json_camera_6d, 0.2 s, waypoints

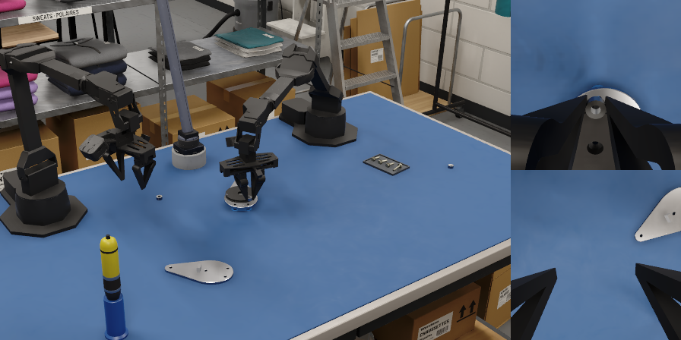R -280 24 1754, 3 87 49, 77 29 -57, 66. L -16 67 2031, -1 89 46, -92 18 -36, 15. Camera 1016, 1 -89 -45
{"right": {"position": [-0.280, 0.024, 1.754], "rotation": [0.640, -0.390, 0.662, 0.768, 0.291, -0.571], "gripper": 0.066}, "left": {"position": [-0.016, 0.067, 2.031], "rotation": [0.398, 0.421, -0.815, -0.917, 0.178, -0.356], "gripper": 0.015}}

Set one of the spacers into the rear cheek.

{"right": {"position": [-0.280, 0.024, 1.754], "rotation": [0.643, -0.387, 0.660, 0.765, 0.294, -0.573], "gripper": 0.066}, "left": {"position": [-0.017, 0.070, 2.032], "rotation": [0.398, 0.421, -0.815, -0.917, 0.178, -0.356], "gripper": 0.011}}
